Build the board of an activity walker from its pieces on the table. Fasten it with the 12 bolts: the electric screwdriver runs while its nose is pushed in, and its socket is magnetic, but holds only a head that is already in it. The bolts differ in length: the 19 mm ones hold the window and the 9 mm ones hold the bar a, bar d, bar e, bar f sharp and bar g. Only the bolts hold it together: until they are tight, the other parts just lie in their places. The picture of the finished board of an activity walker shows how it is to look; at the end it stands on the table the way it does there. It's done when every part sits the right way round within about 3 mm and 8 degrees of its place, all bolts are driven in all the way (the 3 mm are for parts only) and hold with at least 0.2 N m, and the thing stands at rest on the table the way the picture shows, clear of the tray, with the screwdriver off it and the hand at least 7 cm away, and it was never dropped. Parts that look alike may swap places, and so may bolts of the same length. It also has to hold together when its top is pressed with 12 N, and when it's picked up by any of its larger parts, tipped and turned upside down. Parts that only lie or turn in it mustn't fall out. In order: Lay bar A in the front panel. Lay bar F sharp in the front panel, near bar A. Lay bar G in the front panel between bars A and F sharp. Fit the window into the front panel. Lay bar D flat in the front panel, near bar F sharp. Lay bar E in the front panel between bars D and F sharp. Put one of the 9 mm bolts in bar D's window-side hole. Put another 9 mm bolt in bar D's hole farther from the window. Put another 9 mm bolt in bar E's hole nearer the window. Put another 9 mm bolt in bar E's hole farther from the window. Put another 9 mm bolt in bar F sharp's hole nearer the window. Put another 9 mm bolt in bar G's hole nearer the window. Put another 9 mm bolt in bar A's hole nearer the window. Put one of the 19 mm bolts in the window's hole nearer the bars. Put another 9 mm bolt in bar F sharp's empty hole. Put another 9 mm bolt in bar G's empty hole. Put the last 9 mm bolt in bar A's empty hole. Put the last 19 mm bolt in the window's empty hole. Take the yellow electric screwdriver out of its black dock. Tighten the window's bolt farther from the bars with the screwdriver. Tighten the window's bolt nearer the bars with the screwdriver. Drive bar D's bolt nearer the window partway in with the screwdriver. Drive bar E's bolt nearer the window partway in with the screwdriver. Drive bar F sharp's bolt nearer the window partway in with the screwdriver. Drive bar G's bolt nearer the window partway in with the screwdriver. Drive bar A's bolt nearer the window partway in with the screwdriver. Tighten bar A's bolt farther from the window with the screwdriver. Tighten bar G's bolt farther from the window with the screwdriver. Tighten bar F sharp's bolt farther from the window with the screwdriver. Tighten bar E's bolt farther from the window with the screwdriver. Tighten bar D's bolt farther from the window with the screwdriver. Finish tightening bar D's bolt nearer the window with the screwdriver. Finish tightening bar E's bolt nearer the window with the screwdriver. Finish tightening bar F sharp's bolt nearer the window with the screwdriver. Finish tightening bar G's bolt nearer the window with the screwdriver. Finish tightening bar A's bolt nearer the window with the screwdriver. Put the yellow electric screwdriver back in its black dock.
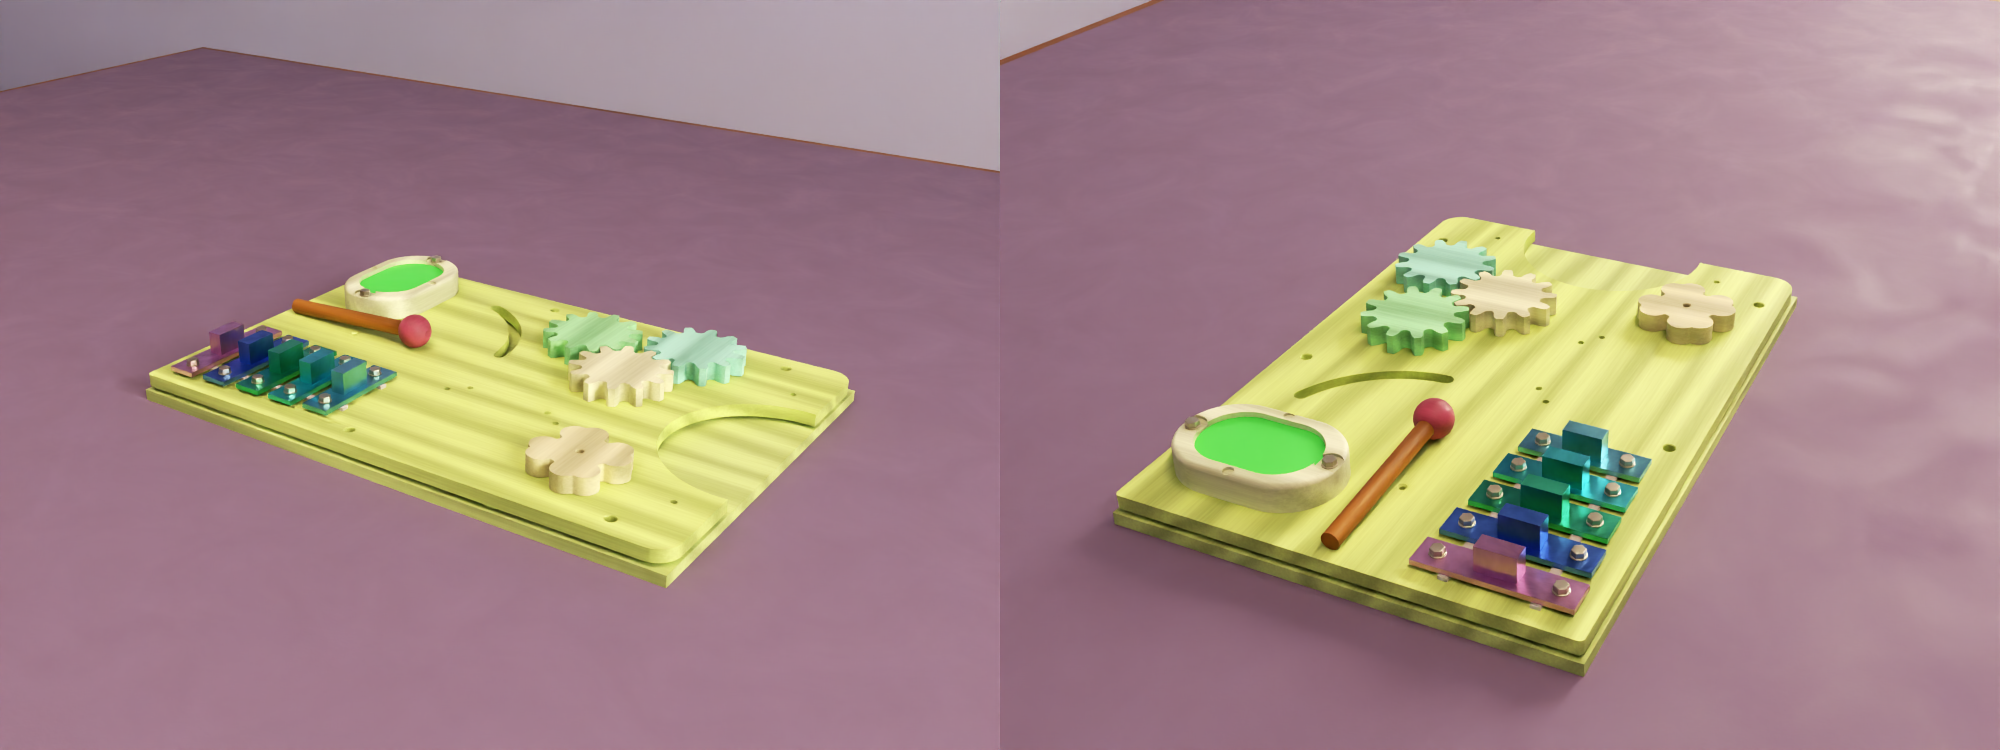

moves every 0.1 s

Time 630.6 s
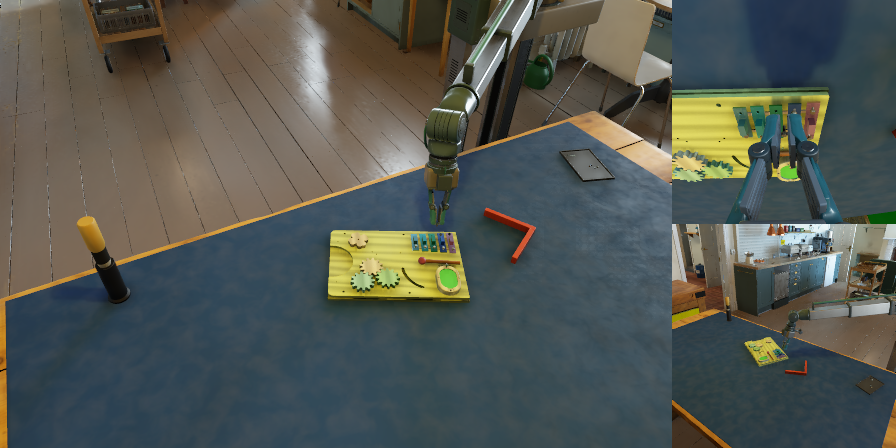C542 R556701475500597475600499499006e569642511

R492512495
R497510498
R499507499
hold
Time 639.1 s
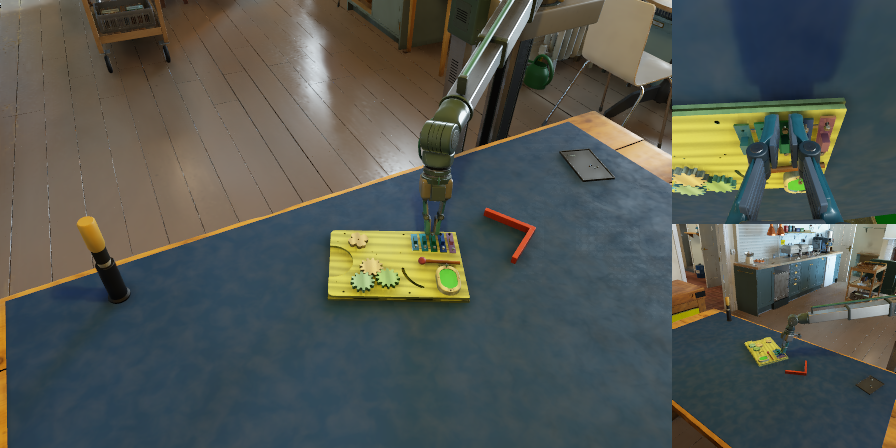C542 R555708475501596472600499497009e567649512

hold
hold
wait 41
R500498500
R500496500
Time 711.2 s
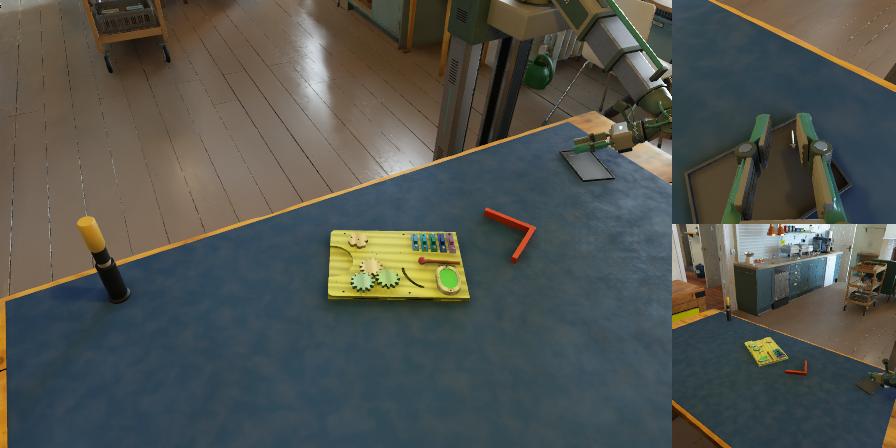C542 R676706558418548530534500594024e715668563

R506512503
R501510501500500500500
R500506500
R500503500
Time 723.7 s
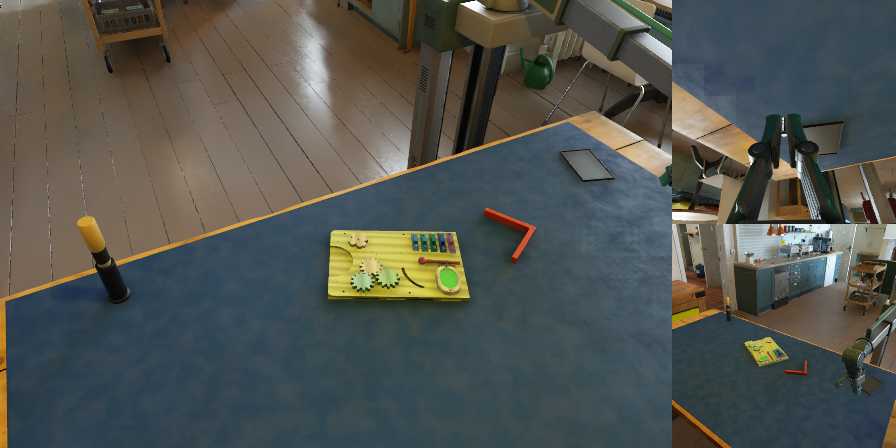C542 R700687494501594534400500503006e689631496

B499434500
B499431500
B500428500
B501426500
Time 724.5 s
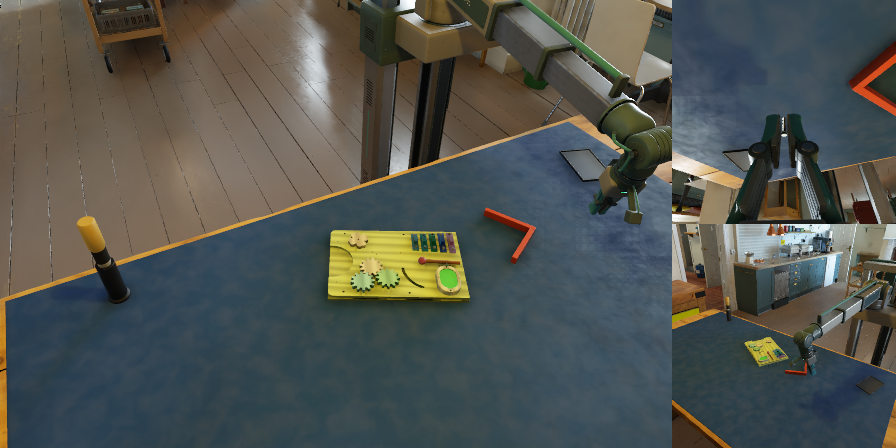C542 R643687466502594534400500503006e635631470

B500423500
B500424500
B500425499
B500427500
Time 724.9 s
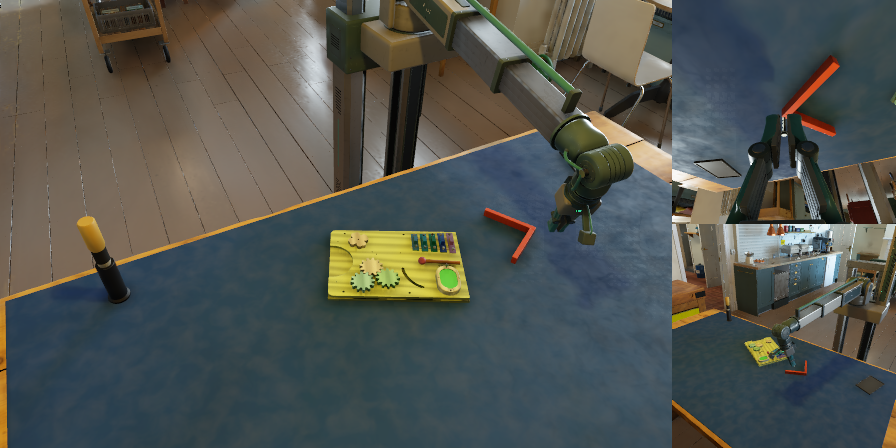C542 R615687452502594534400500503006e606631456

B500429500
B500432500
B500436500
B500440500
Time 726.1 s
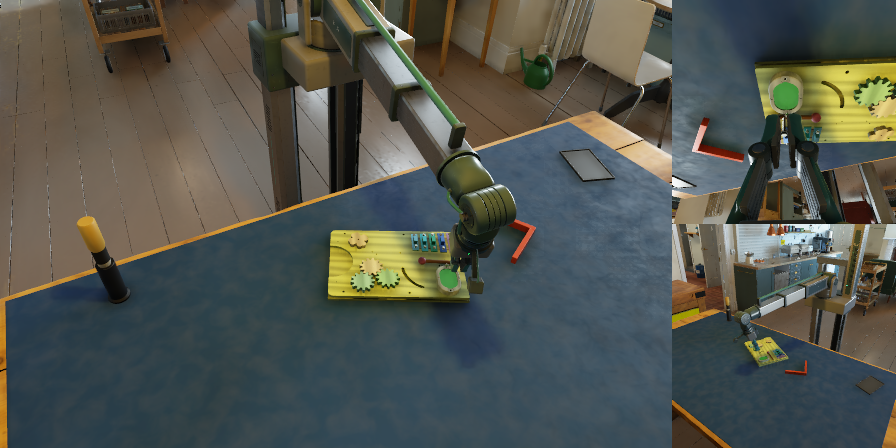C542 R558687424502594534400501503006e549631428

B500489500
hold
hold
hold
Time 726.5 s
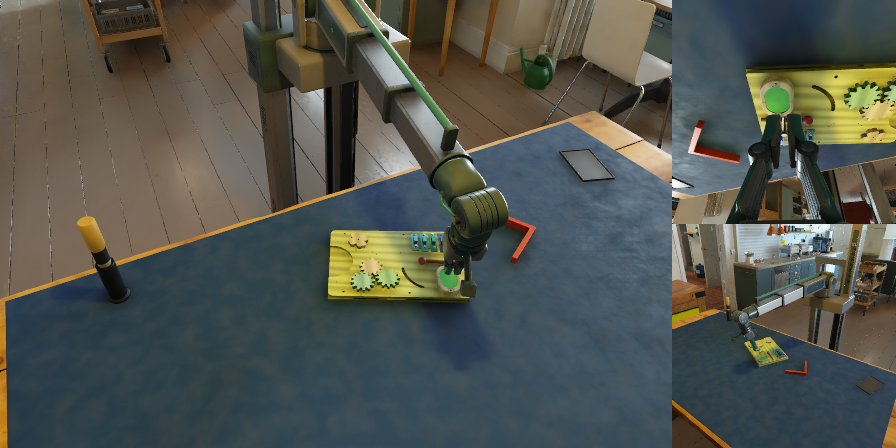C542 R556687423502594534400501503006e547631427

hold
hold
hold
hold
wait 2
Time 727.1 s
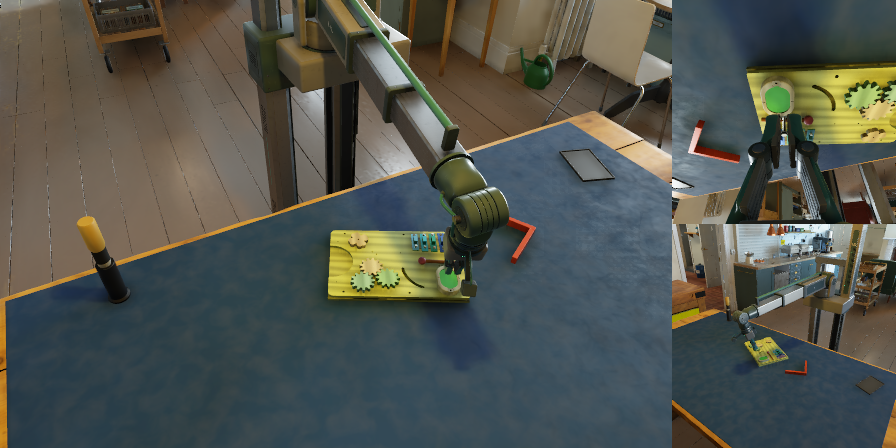C542 R556687423502594534400500503006e547631427

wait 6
R501503501
R502507501
R504514502
R505519502
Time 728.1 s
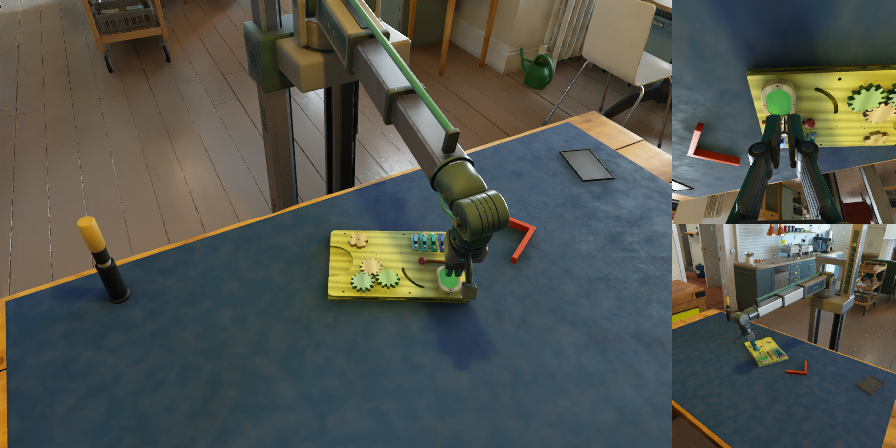C542 R556690423502594534400500503006e547632427

R506523503
R505524503
R504522503500499500500
R503518502
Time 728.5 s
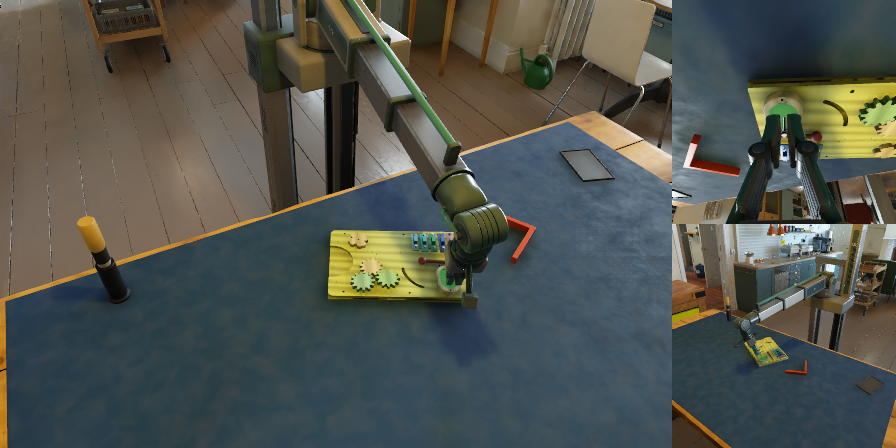C542 R558697424501594534400500503006e549639428

R502513501
R501509499
hold
hold
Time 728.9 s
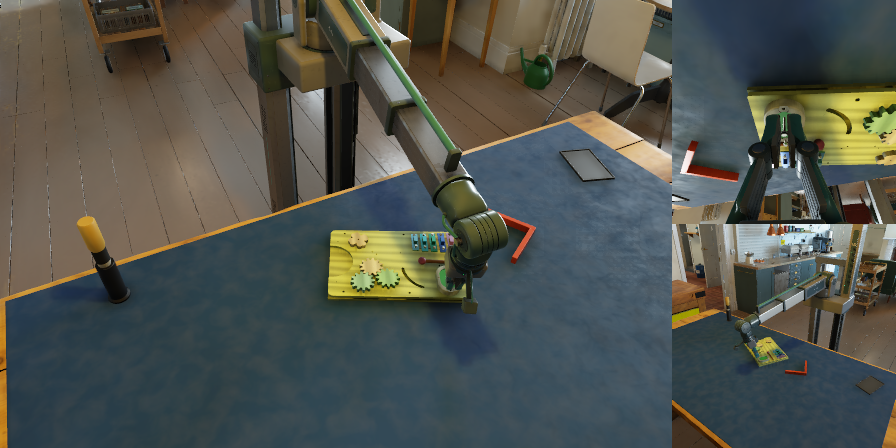C542 R558700424501594534400500503006e550643428

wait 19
R500502500
R500504500500501500500
R500505500
R500505500
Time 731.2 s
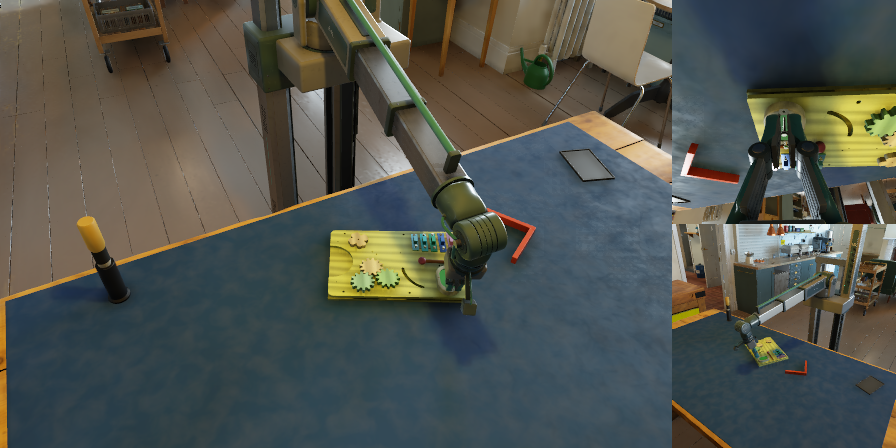C542 R558702424501594534400500503006e550644428

hold
R500502500
hold
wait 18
R500500499501500500500
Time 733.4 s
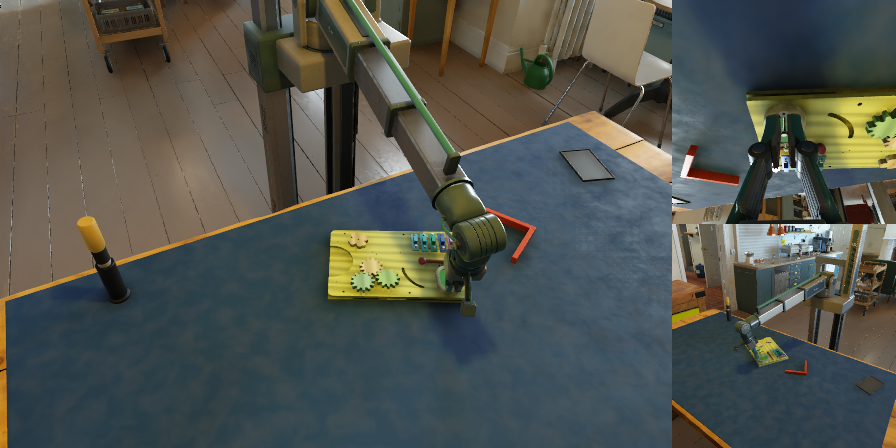C542 R558702424502594534400500503006e550644427

R500501499
R500502499
R500503500
R500503500
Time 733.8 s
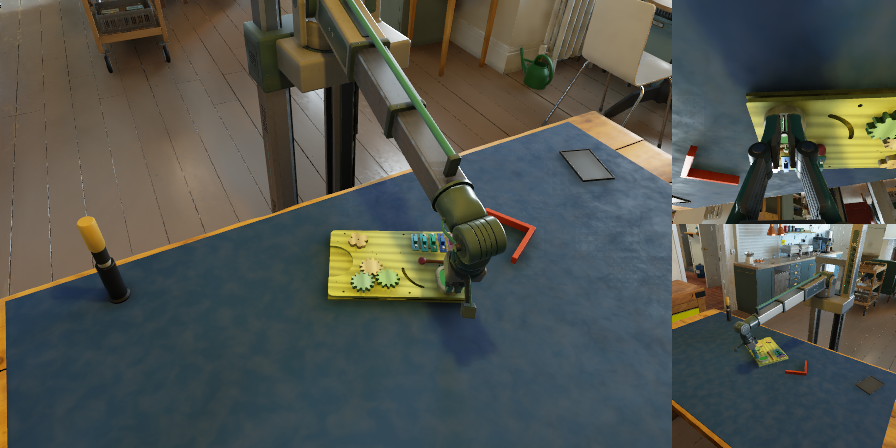C542 R558703424502594535400500503006e550645427

R500503500
R500503500
hold
hold
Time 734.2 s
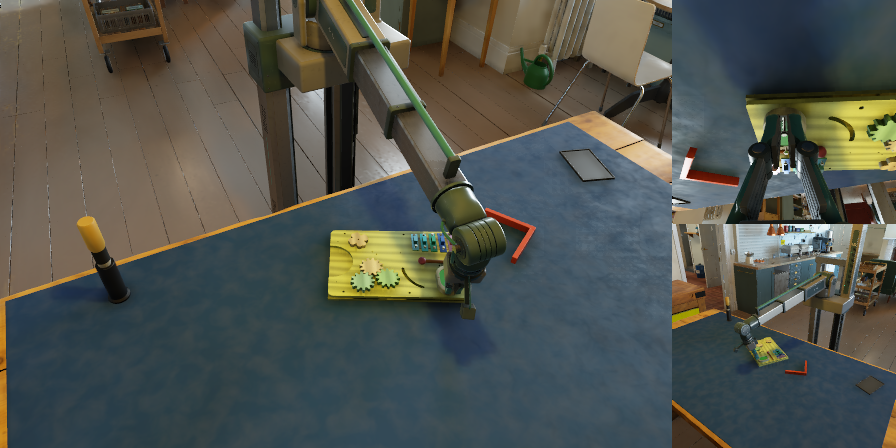C542 R558704424502594535400500503006e550646427

hold
hold
hold
hold
hold
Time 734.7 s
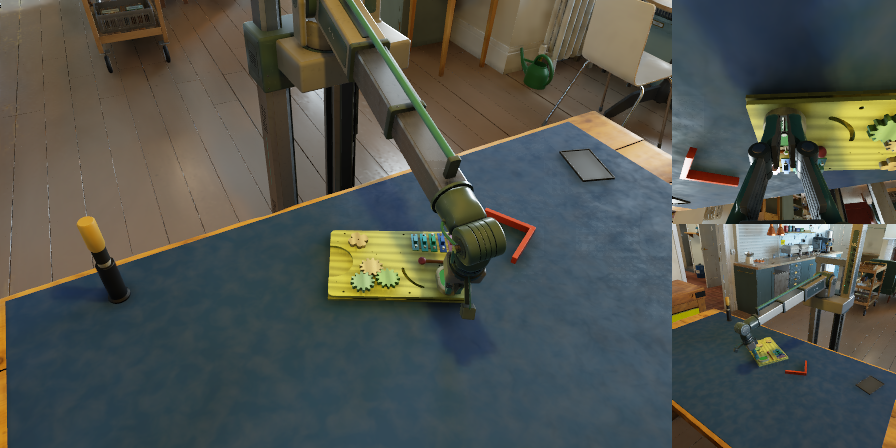C542 R558704424502594535400500503006e550646427

hold
hold
R500501500
R500502500
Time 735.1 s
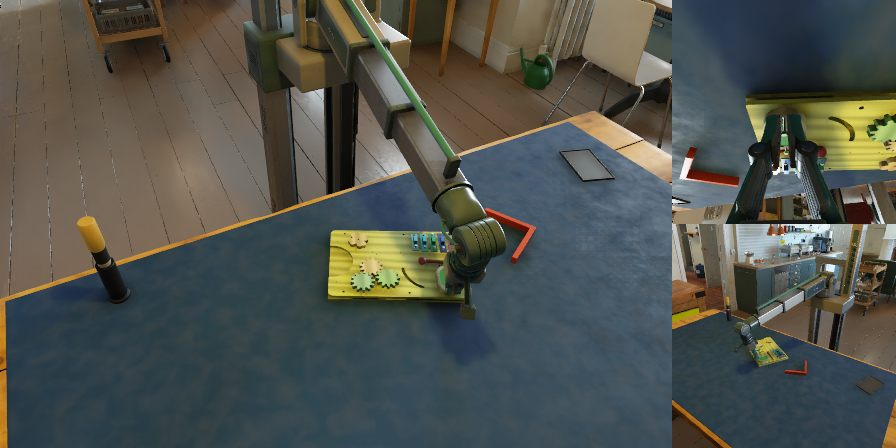C542 R558704424502594535400500503006e550646427

R500504500
R500504500
R500504500
R500504500
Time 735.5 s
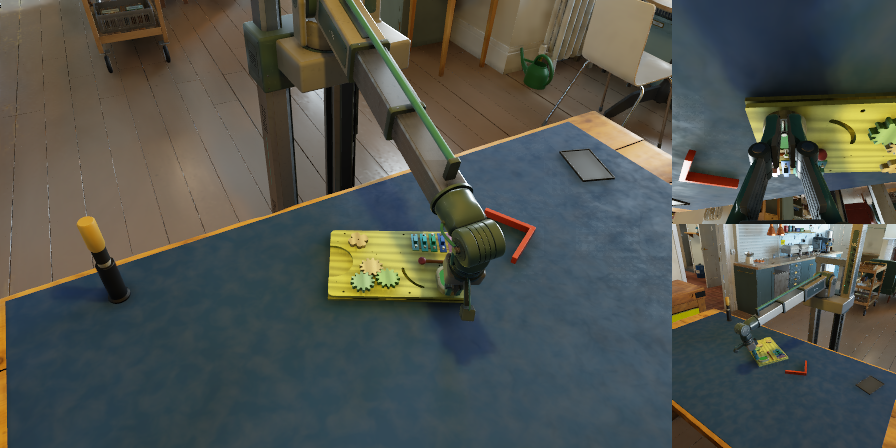C542 R558705424502594535400500503006e550647427

R500504500
R500504500
R500503500500500500503
hold
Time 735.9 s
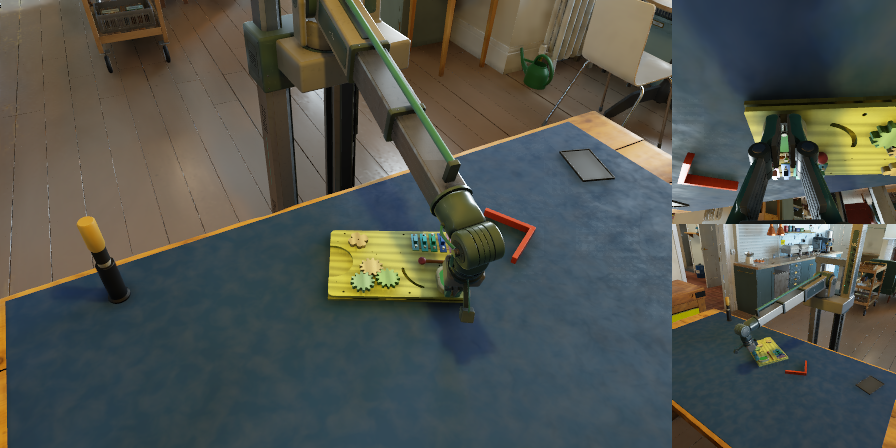C542 R558706424502594535400500503008e550648427

hold
hold
hold
hold
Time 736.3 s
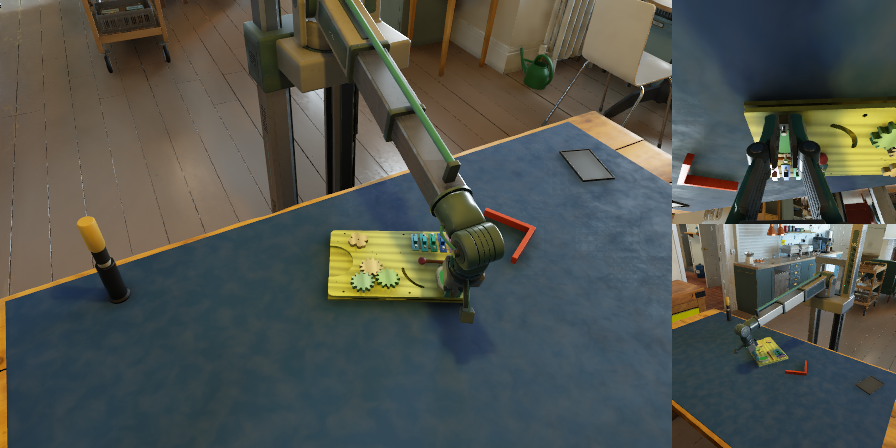C542 R558706424502594535400500503009e550648427

hold
hold
hold
hold
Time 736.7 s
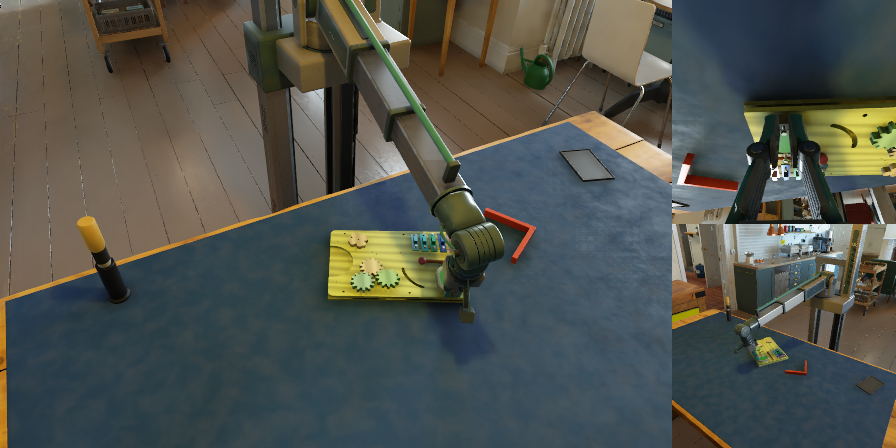C542 R558706424502594535400500503009e550648427

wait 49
R500499500
R500497500
R500492500
R500485500
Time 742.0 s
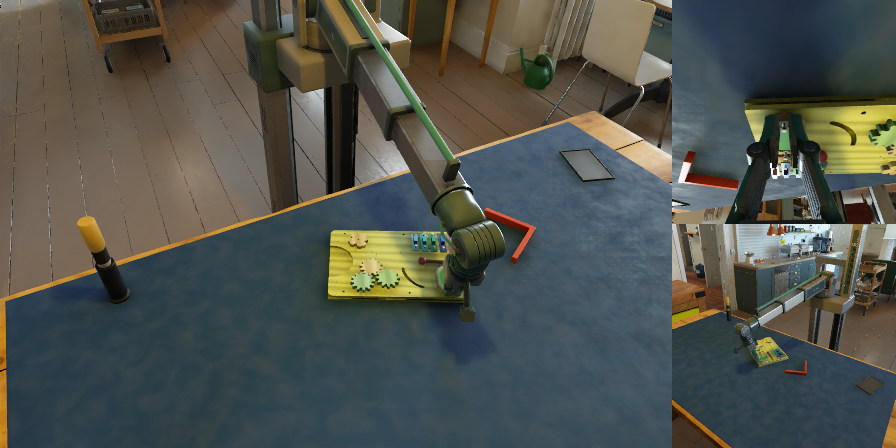C542 R558705424502594535400500503009e550647427

R499477500
R497469500500501500500
R492464500499505500505
R484462500499511500500
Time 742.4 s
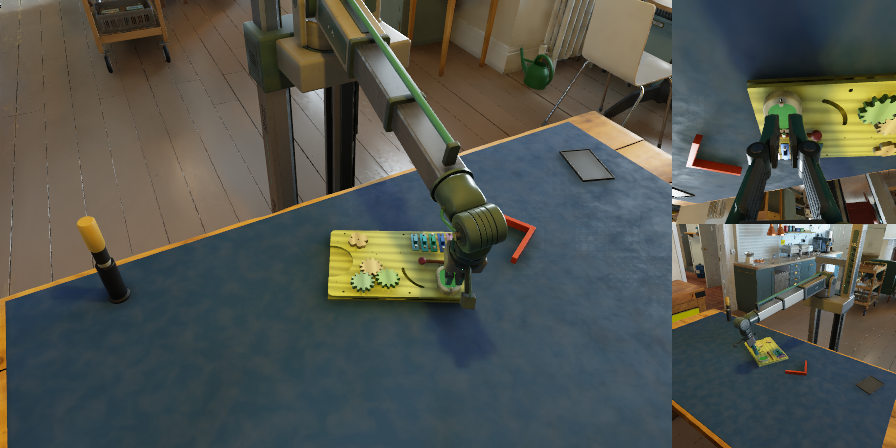C542 R557696423502594535400500505009e548639427

R473466501499519500500
R460471501498528500500
R450477503497535501504
R442480503497540502500
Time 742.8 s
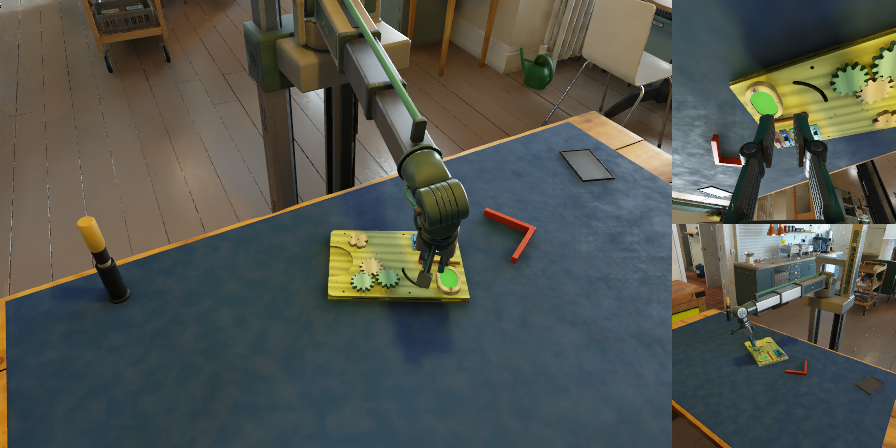C542 R543685424513595529408500538018e533629431

R438483504497543502503
R437485503497545502500
R436485503497545502503
R436484503498545503500
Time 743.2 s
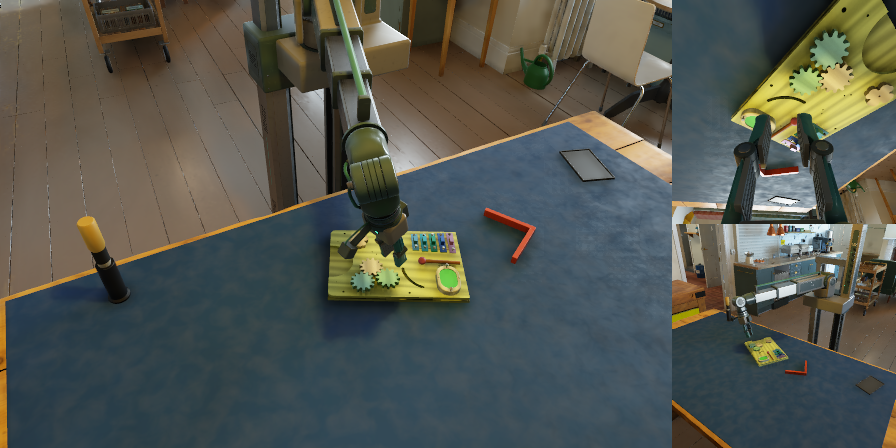C542 R522679425523596517439501580025e509624440

R435483503498545504504
R433484503499545504500
R432484504499545504500
R432484504500545504503
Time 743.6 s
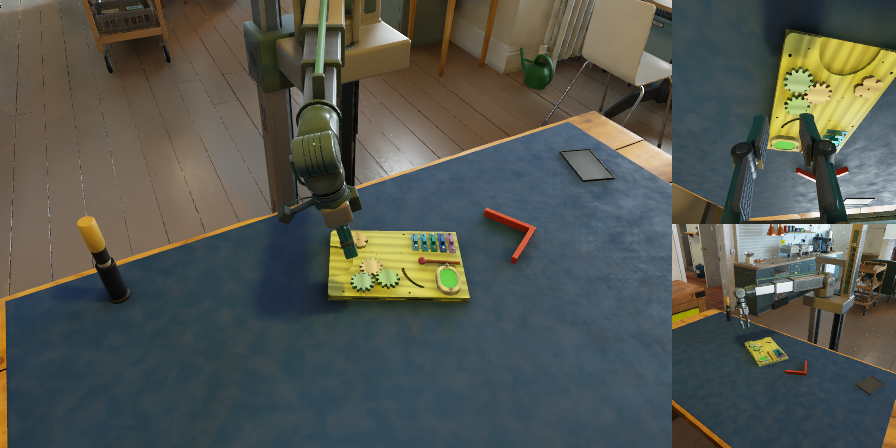C542 R499674427524597503488500599032e489618449

R433484503500545504508
R434483502501545505500
R434482502501545505500
R433481502502544504503
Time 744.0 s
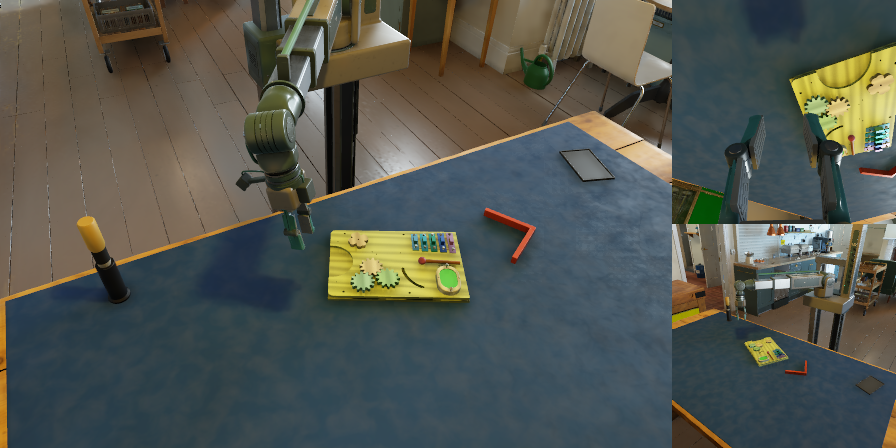C542 R477668427518598492540500591040e472612456

R433482503502544504508
R433483502502545503500
R434484502503545503500
R434483503503545503503
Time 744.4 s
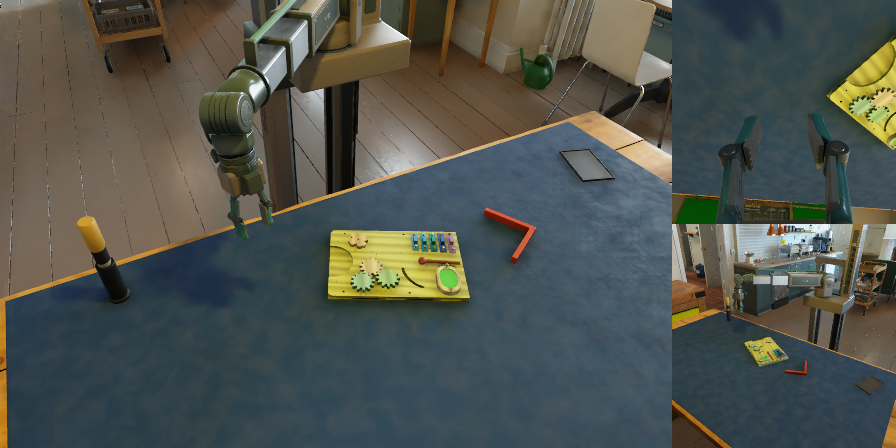C542 R454662429509599488581500559048e457607460

R433484504504545503508
R433483504504545502500
R433483503504545501500
R434482503504545501503
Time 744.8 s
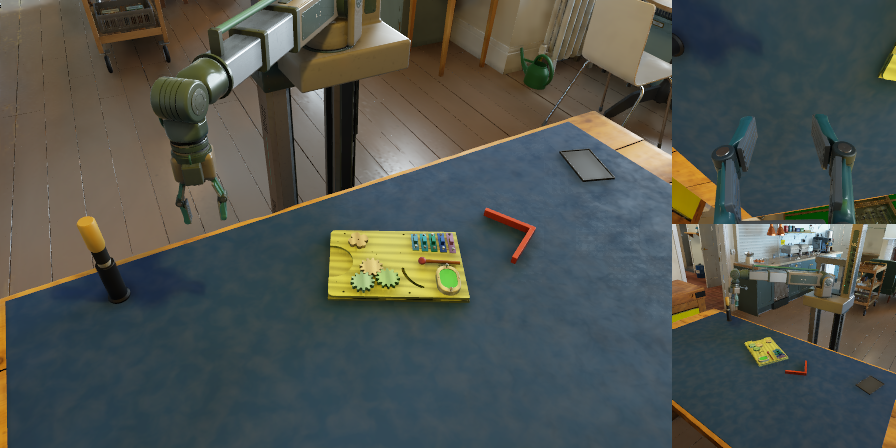C542 R431656430502599490600499509056e441602460

R433482503504545501507
R433481504504545500500
R433482503504545499504
R433483504504545499500
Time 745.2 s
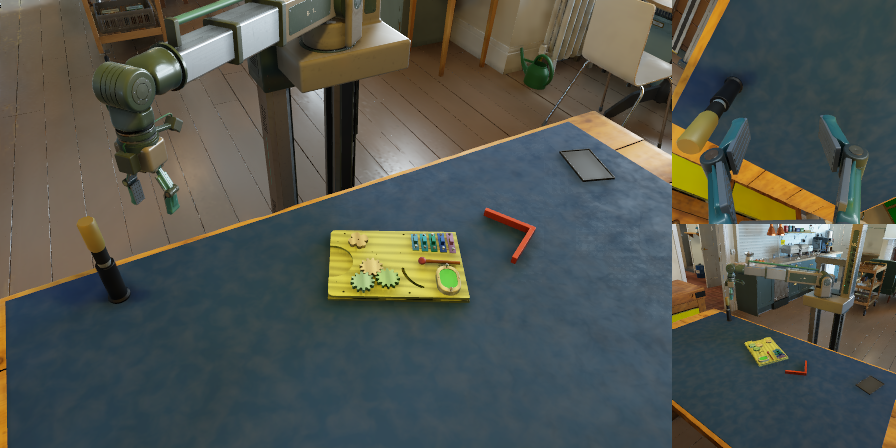C542 R408650431498600495590500457065e423596457

R436485504503544498500
R439487505503542498503
R447490504502537498505
R457495504502530499500
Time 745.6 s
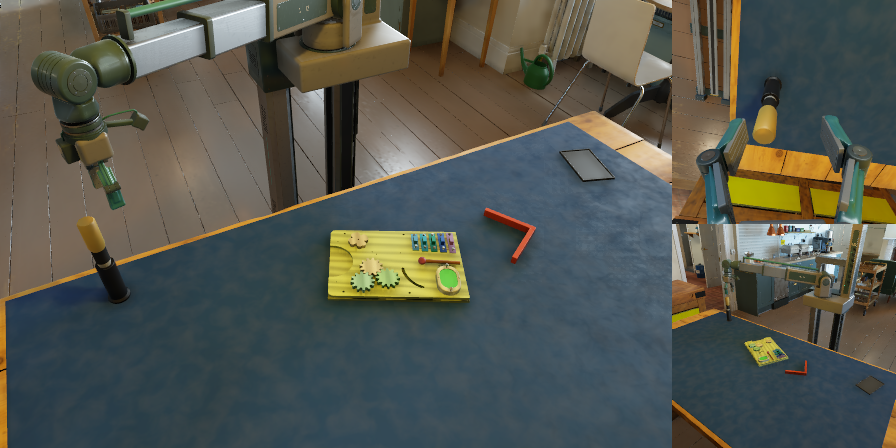C542 R388645433499600499560500420070e403591455

R470500502501521499500
R482504501501513500500
R491505501
R497504500500502500500
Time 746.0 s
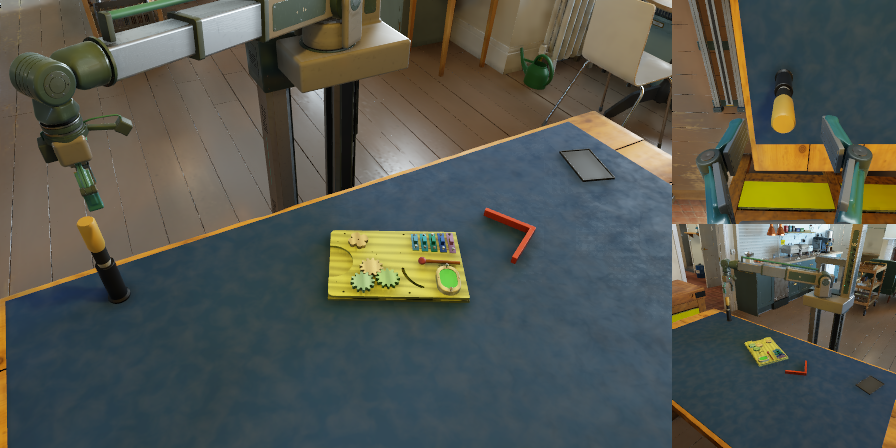C542 R381646434500600500547500412070e395592454

hold
R500500500
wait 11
R500500500500500500503
R499502499
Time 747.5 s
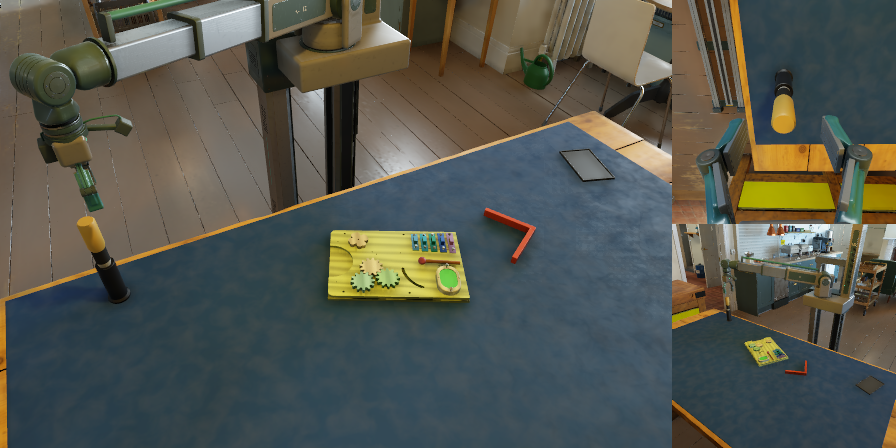C542 R381647434500600500547500412070e395592455

R497505498500500500491
R493512496
R488519494500500500481
R485526493
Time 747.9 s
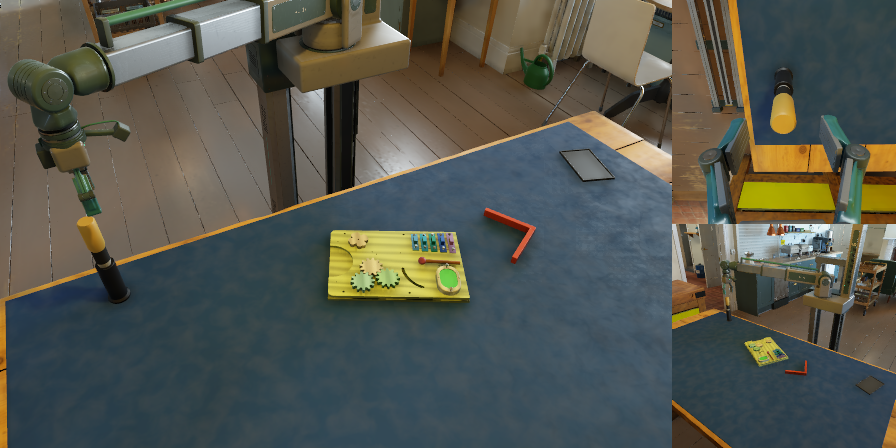C542 R379650433500600500547500412061e393595454

R485530493500500500491
R487532494
R491531495
R494531498
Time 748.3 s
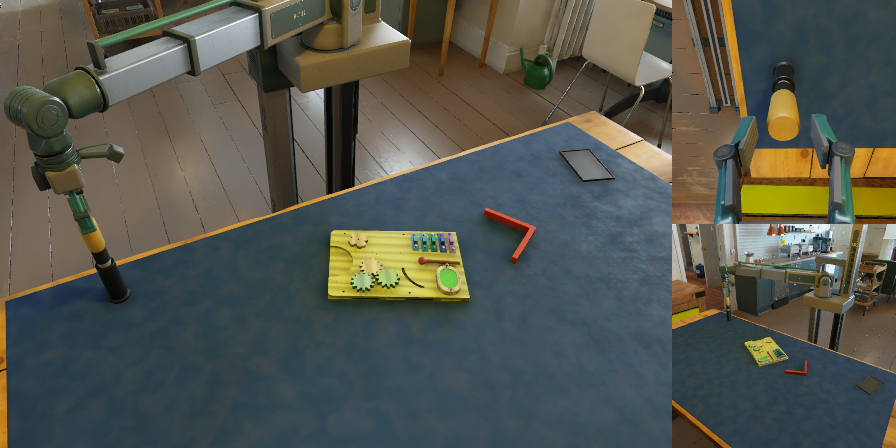C542 R375660431500600500547500412052e389604451

R497529499
R499527500
R500524500
R500519500
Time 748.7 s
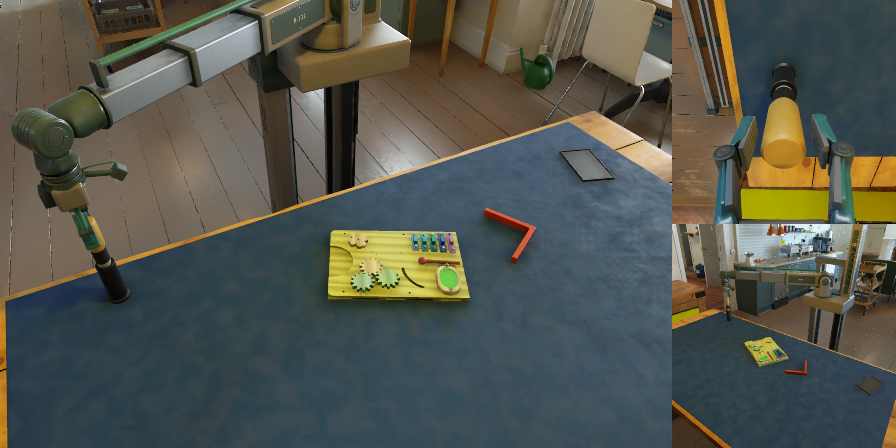C542 R374670430500600500547500412052e388612451

R500514500500500500460
R500508500500500500460
R500504500500500500460
R500501500500500500460
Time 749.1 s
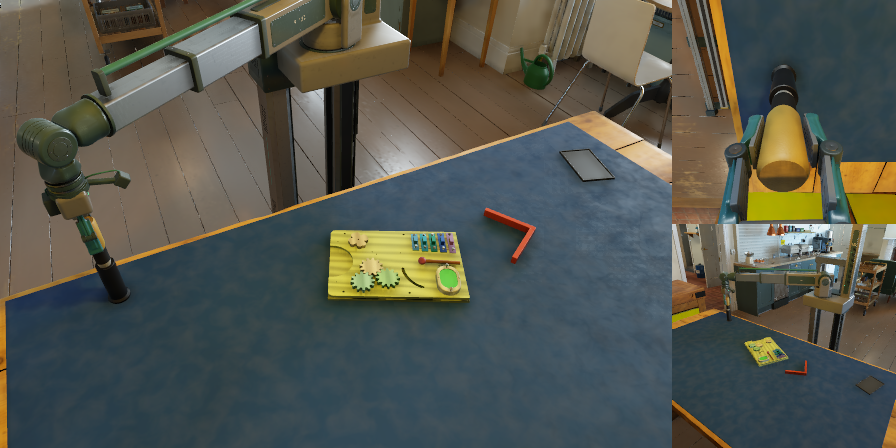C542 R374673430500600500547500412034e388616451

R500500500500500500490
R500500500500500500490
R500500500500500500490
hold
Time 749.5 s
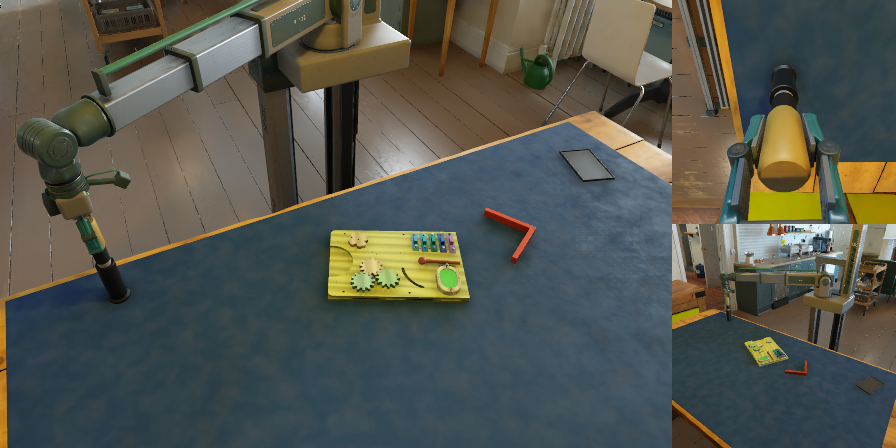C542 R374673430500600500547500412034e388616451

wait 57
R500497500
R500493500
R500484500
R500475501
R500465501
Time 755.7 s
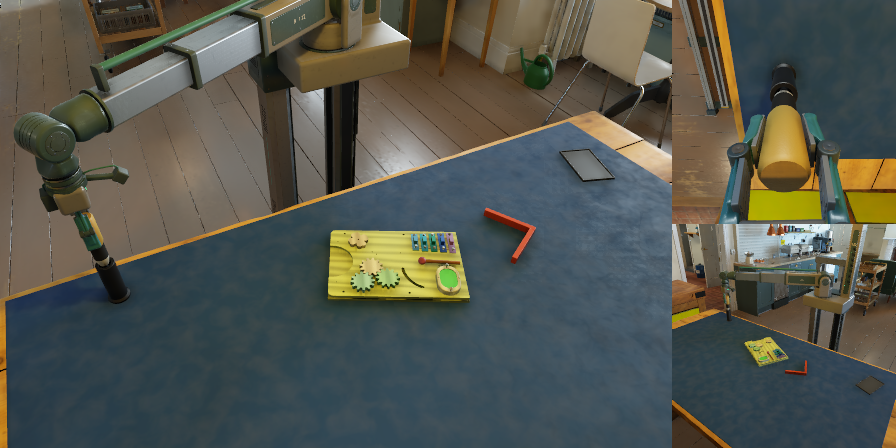C542 R374669430500600500547500412034e388612451

R500459501
R501453500
R502450501
R508452500
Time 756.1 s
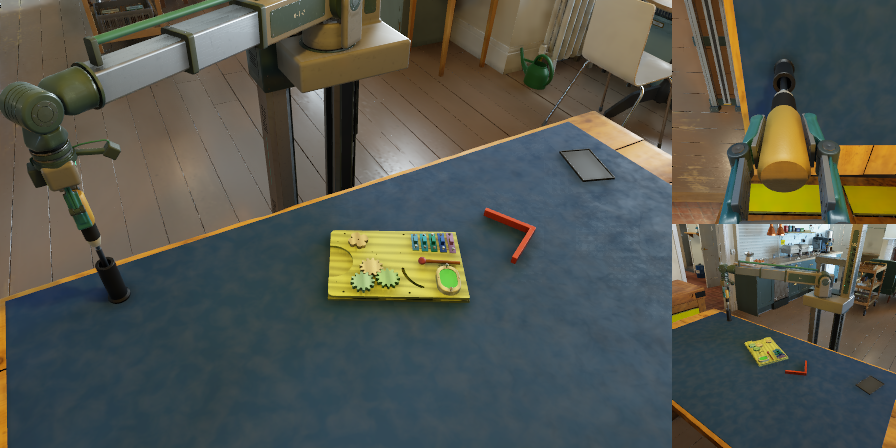C542 R374655431500600500547500412034e389599451

R516458500
R529469499500499500500
R541480499500498500500
R553491499500497500500
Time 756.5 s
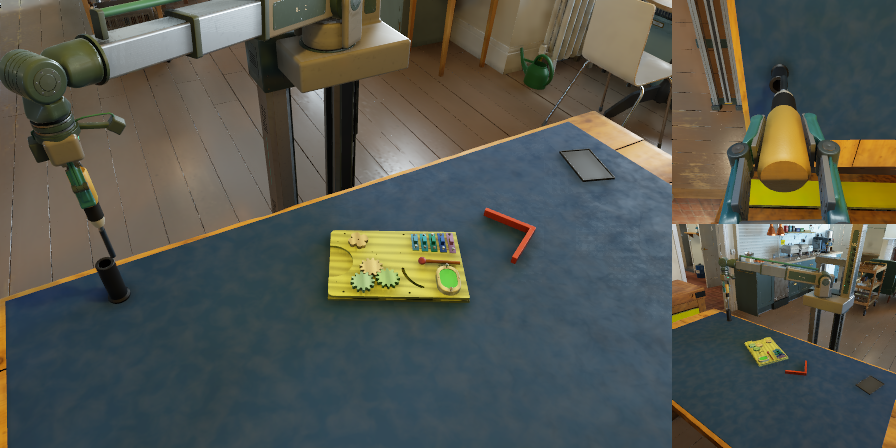C542 R382643430500600500548500412034e396589451

R561498499500497500500
R567501499500496500500
R569501499
R569502499500496500500
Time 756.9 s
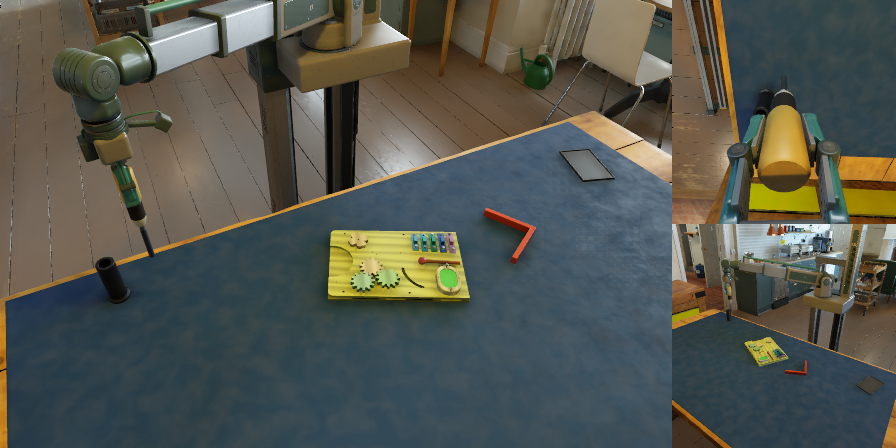C542 R401643430500600500551500414034e416589452

R570503499
R570503499500496499500
R571503499500497499500
R570504499500496499500
